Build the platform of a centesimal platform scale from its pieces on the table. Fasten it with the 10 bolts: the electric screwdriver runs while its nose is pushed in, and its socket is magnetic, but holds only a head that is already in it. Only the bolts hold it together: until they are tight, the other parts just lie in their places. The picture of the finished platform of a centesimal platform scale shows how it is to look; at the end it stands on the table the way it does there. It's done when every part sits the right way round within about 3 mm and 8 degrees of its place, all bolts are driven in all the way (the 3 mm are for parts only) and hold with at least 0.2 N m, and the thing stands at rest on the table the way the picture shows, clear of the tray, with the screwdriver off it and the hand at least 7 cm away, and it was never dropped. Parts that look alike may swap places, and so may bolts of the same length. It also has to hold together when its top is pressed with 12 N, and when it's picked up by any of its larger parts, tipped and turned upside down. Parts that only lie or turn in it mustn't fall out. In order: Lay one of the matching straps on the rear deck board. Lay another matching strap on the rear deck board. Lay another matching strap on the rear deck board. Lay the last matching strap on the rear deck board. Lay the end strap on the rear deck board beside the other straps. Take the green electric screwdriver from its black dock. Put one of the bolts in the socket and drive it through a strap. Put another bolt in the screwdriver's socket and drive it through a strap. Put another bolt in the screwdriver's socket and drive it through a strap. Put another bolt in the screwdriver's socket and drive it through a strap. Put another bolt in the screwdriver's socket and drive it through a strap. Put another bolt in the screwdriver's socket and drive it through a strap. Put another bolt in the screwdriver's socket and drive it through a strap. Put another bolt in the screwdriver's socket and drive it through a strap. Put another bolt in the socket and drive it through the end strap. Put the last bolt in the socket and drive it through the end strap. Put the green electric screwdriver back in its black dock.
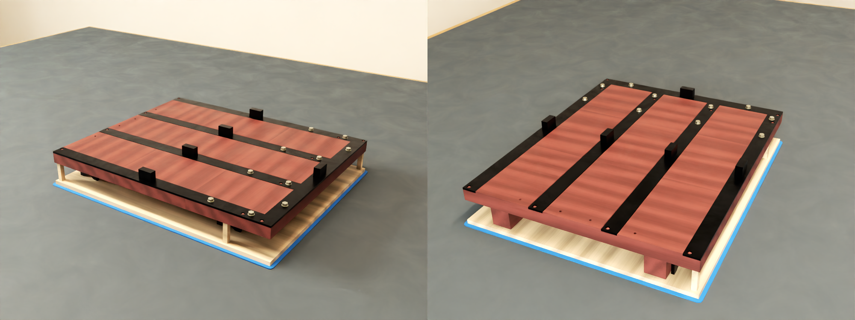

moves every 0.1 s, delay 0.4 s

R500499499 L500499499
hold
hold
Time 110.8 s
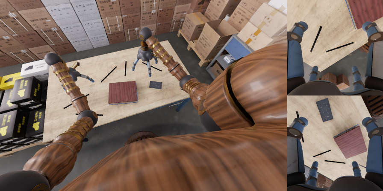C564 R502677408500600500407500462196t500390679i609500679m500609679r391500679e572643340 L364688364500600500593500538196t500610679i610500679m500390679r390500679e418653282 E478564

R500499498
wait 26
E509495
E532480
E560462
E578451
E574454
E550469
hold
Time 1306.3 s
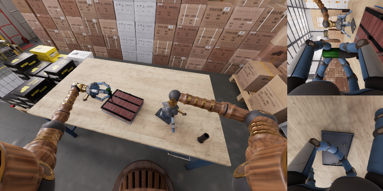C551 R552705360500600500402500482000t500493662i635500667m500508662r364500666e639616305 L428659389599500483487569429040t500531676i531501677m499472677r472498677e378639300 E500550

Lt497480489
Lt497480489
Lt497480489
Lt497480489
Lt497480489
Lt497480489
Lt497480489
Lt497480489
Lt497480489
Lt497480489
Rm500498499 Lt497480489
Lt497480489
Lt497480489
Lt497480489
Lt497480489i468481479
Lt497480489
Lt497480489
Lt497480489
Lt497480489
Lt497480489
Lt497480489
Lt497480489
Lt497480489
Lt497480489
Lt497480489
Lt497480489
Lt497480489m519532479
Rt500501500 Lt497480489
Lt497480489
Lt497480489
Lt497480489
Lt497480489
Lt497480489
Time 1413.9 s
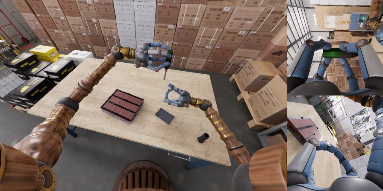C551 R540647376406493533534479592000t500492662i635500666m500508661r366500666e629655251 L533577381599501483487569429039t500531676i530502677m499472676r472498676e394621327 E500550

R499496500495499506500 Lt497479488
R499497500496500504500 Lt497479488
R499497500499500502500 Lt497479488
R499498499 Lt497479488
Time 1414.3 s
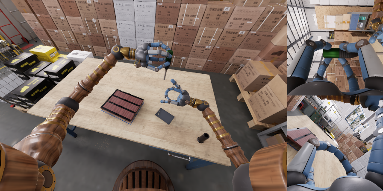C551 R539645377407483533534496594000t500492662i635500666m500508661r366500666e626657252 L533577381599501483487570429039t500531676i530502677m499472676r472498676e394621327 E500550

Lt497479488
Lt497479489
Lt497479489
Lt497479488
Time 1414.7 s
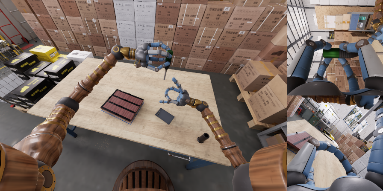C551 R539644378408481533534500594000t500492662i635500666m500508661r366500666e625658252 L533577381599501483487570429039t500531676i530502677m499472676r472498676e394621327 E500550

Lt497479488
Lt497479488
Lt497479488
Lt497479488
Lt497479488
Lt497479488
Lt497479488
Lt497479488
Lt497479488
Lt497479488
Lt497479488
Lt497479488
Lt497479488
Lt497479488
Lt497479488
Lt497479488
Lt497479488
Lt497479488
Lt497479488
Lt497479488
Lt497479488
Lt497479488
Lt497479488
Lt497479488
Lt497479488
Lt497479488
Lt497479488
Lt497479488
Lt497479488
Lt497479488
Lt497479488
Lt497479488
Lt497479488
Lt497479488
Lt497479488
Lt497479488
Lt497479488
Lt497479488
Lt497479488
Lt497479488
Lt497479488
Lt497479488
Lt497479488
Lt497479488
Lt497479488
Lt497479488
Lt497479488
Lt497479488
Lt497479488
Lt497479488
Lt497479488
Lt497479488
Lt497479488
Lt497479488
Lt497479488
Lt497479488
Lt497479488
Lt497479488
Lt497479488
Lt497479488
Lt497479488
L501506497500501500500t497479488
L504515496500502500500t497479488
L507526495500502500500t497479489e509514495
L508533495500503500500t497479489
L508533494t497479488
L508528494500501500500t497479488e508514494
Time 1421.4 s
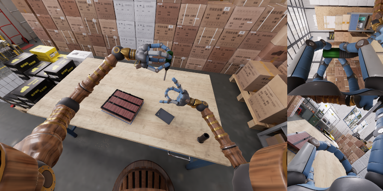C551 R539644378408481533534500594000t500492662i635500666m500508661r366500666e625658252 L533579380598501482486569429039t500531676i530502677m499472676r472498676e395621327 E500550

L506520495500501500500t497479488
L503513496t497479488
L502507497t497479488
Lt497479488
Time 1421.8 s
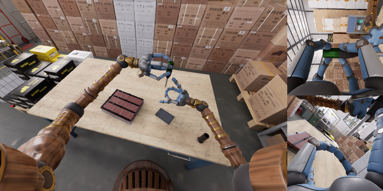C551 R539644378408481533534500594000t500492662i635500666m500508661r366500666e624658252 L537594378598501479484569430039t500531676i530502677m499472676r472498676e399629324 E500550

Lt497479488
Lt497479488
Lt497479488
Lt497479488
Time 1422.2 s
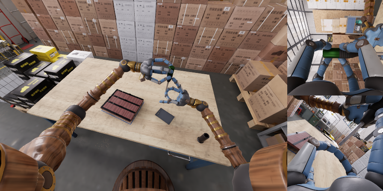C551 R539644378408481533534500594000t500492662i635500666m500508661r366500666e625658252 L539599377598501478484569430039t500531676i530502677m499472676r472498676e401633322 E500550

Lt497479489
Lt497479489m519530481
Lt497479488
Lt497479488
Lt497479488
Lt497479488
Lt497479488
Lt497479488
Lt497479488
Lt497479489
Lt497479489
Lt497479488
Lt497479488
Lt497479488
Lt497479488
Lt497479488
Lt497479489
Lt497479489
Lt497479488m519530480
Lt497479488
Lt497479488
Lt497479488
Lt497479488
Lt497479488
Lt497479488
Lt497479488
Lt497479488
Lt497479489
Lt497479489
Lt497479488
Lt497479488
Lt497479488
Lt497479488
Lt497479488
Lt497479488
Lt497479488
Lt497479489
Lt497479489
Lt497479488
Lt497479488
Lt497479488
Lt497479488
Lt497479488
Lt497479488
Lt497479488
Lt497479489
Lt497479489
Lt497479488
Lt497479488
Lt497479488
Lt497479488
Lt497479488
Lt497479488
Lt497479488
Lt497479488
Lt497479489
Lt497479489
Lt497479488
Lt497479488
Lt497479488
Lt497479488
Lt497479488
Lt497479488
Lt497479488
Lt497479488
Lt497479488
Lt497479488
Lt497479488
Lt497479489
Lt497479489
R499498499 Lt497479488
R499496499e504496503 Lt497479488
R499494498 Lt497479488
R499495498 Lt497479488
R499495499 Lt497479488
R499496499 Lt497479488
